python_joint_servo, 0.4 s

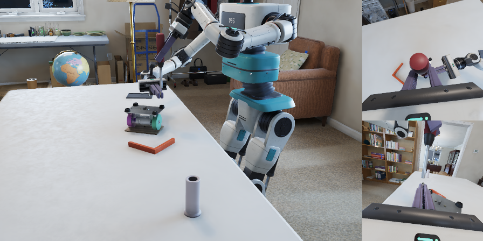R joints 36 34 -53 78 138 -52 83, 495 5 150, 9 99 -8, 100 -9 0, 3. L joints 82 19 -65 113 56 -102 66, 500 11 313, 56 -15 -82, -26 -97 0, 30. Torso joints 374. Base. Camera 981 1400 572, -36 -87 -34, -92 39 0
right.servo_j([0.622, 0.585, -0.926, 1.367, 2.417, -0.900, 1.452])
right.gripper.move(0.003)
left.servo_j([1.429, 0.332, -1.134, 1.967, 0.983, -1.782, 1.154])
left.gripper.move(0.030)
torso.move(0.374)
base.move(0.000, 0.000, 0.000)

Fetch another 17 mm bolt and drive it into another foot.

right.servo_j([0.621, 0.586, -0.925, 1.368, 2.417, -0.900, 1.452])
right.gripper.move(0.004)
left.servo_j([1.402, 0.341, -1.155, 1.967, 0.952, -1.755, 1.149])
left.gripper.move(0.000)
